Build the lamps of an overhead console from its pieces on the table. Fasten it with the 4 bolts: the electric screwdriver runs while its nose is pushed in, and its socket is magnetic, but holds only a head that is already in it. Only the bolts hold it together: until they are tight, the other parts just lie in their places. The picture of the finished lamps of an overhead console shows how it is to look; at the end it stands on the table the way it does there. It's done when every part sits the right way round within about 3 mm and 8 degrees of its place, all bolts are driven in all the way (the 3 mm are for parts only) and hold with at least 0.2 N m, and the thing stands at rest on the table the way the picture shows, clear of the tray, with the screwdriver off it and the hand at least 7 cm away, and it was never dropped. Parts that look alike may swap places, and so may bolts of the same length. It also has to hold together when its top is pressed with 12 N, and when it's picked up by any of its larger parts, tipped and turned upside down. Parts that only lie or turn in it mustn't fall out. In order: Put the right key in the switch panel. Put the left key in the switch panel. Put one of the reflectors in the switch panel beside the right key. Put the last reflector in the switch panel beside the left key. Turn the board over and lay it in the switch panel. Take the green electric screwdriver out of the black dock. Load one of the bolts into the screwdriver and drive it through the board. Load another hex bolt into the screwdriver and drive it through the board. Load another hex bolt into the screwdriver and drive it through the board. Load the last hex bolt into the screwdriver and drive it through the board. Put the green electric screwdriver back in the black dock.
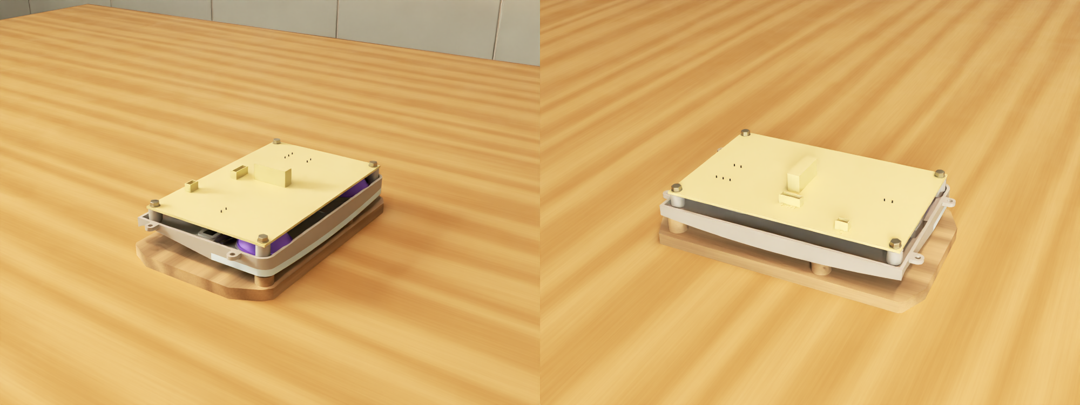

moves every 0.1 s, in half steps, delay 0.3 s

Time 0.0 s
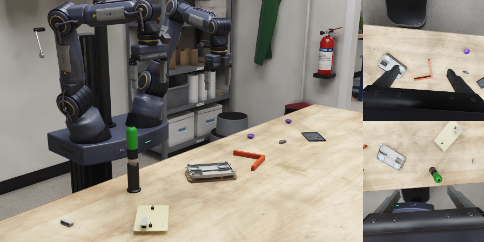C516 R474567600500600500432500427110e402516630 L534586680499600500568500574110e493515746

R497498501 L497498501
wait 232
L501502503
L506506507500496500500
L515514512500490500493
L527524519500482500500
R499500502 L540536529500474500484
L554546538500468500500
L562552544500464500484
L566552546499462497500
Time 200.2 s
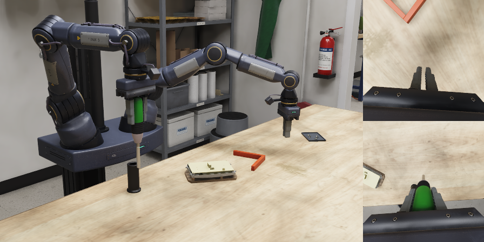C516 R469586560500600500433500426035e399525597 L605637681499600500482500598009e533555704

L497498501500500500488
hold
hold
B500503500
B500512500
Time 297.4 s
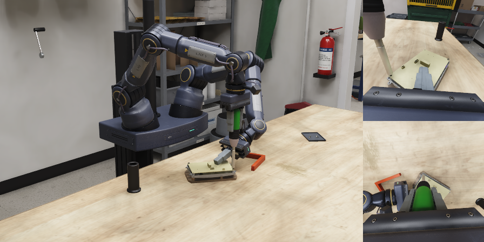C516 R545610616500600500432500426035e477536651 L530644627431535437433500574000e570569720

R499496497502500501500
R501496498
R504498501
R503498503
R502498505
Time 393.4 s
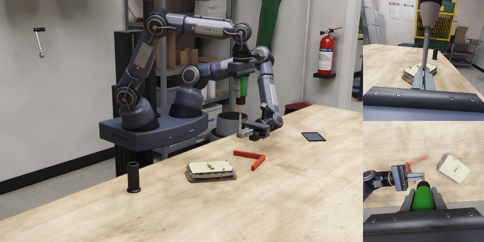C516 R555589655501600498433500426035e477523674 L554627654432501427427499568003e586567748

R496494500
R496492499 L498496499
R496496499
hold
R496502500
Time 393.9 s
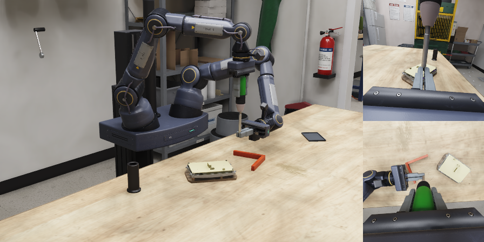C516 R554588655502600499433500426035e477522674 L553626654432500427427500568003e586567748

hold
hold
L497496501
hold
hold
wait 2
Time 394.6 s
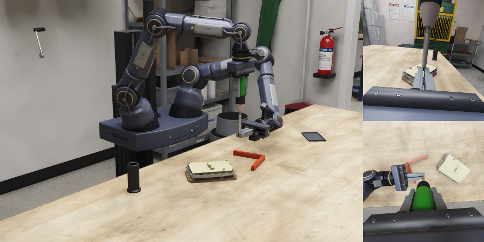C516 R554589655502600499433500426035e477522674 L553627654432500427427500568003e586567748

hold
hold
hold
hold
L497496501499500502500
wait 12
L500496500498500499504
R496498499
R494498498
hold
hold
R497502501
R497506501
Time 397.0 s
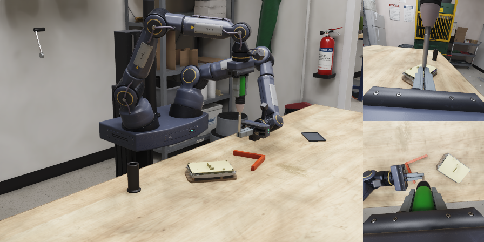C516 R554588654502600499433500426035e477522674 L554626654432499427427500568002e586567748

R497510501
R497512501 L497496501499500502500
hold
hold
hold
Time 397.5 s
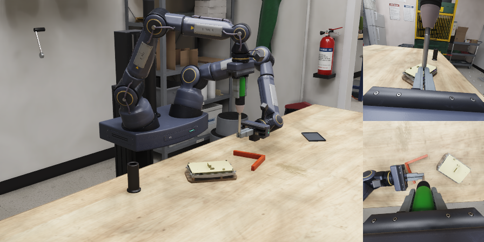C516 R554590655502600499433501426035e476522674 L554627654432500426426500568002e587567748

hold
hold
hold
hold
hold
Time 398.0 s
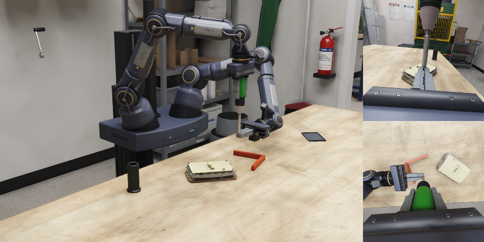C516 R554590655502600499433500426035e477522673 L553627654432500427427499568003e587568748

L497496501500500500500
hold
L497494501
hold
hold
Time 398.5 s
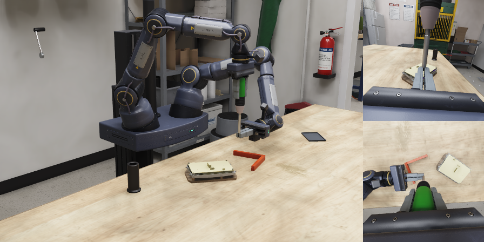C516 R554590655502600499433500426035e477522674 L553627654432500427427499568003e586567748

hold
hold
hold
hold
hold
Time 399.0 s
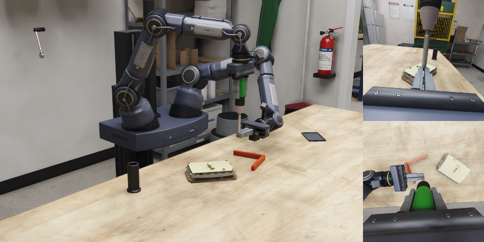C516 R554590655502600499433500426035e477522674 L553627654432500427427499568003e586567748

hold
hold
hold
hold
hold
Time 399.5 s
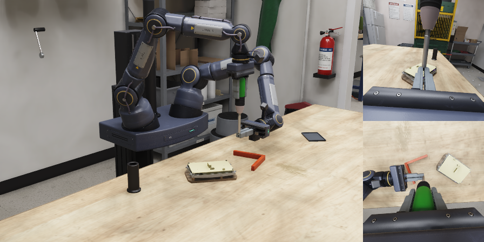C516 R554590655502600498433500426035e477522674 L553627654432501427427499568003e586567748

hold
hold
hold
hold
hold
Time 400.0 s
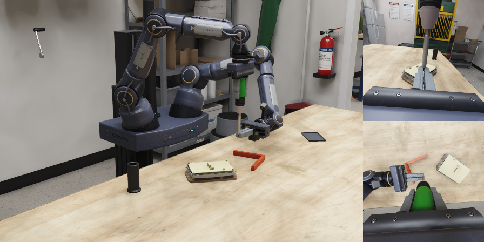C516 R554590655502600499433500426035e477522674 L553627654432501427427499568003e586567748

hold
hold
hold
hold
hold
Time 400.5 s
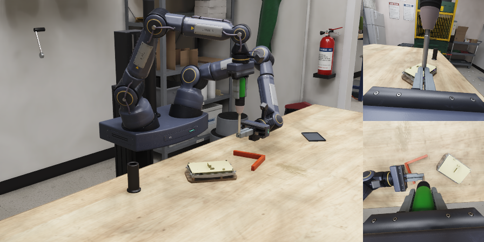C516 R554590655502600498433500426036e477522674 L553627654432501427427499568003e586567748

hold
hold
hold
hold
R497506501
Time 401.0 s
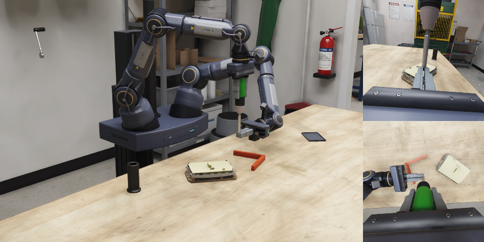C516 R554590654502600498433500426035e477522674 L553627654432500427427499568003e586567748

R497504501
hold
hold
hold
hold
